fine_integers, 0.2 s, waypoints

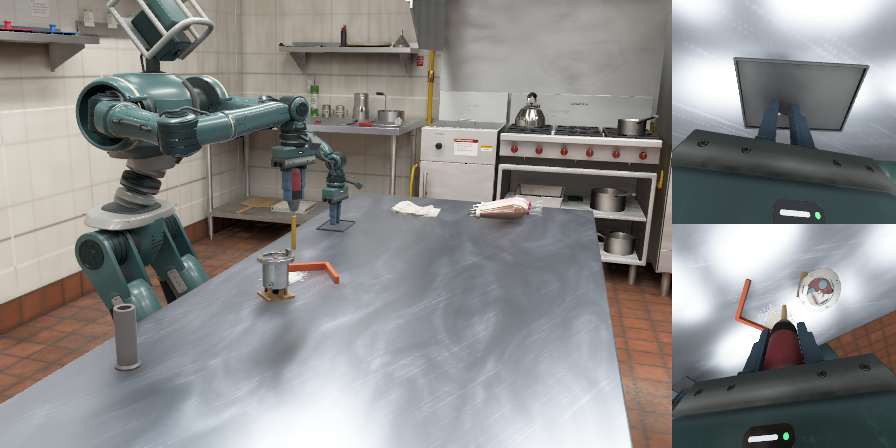R 486 -110 236, 2 -1 -100, -33 -95 0, 36. L 372 547 15, 0 -1 -100, -16 -99 1, 17. Base. Camera 1095 -1598 553, -31 92 -24, 95 32 1
48643,-11030,23554,30902,-5168,334,3567,37170,54678,1523,31206,-2564,16,1657,0,0,0

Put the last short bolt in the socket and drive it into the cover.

48632,-11019,23657,30901,-5175,330,0,37172,54692,1718,31191,-2590,52,2858,0,0,0
